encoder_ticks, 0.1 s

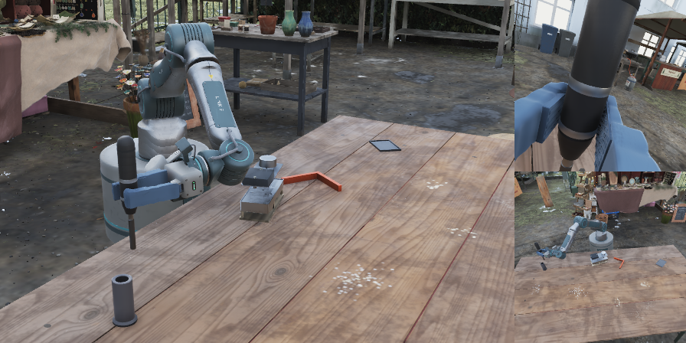R joints 40 53 73 -96 78 -54, 443 -654 253, -44 -90 -5, -90 44 1, 30. Torso joints 77. Base. Camera 1213 -1493 703, -46 82 -34, 87 50 1
2499,2651,2879,958,2934,1437,30,77,0,0,2048

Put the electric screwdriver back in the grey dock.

2518,2704,2804,943,2919,1427,0,77,0,0,2048
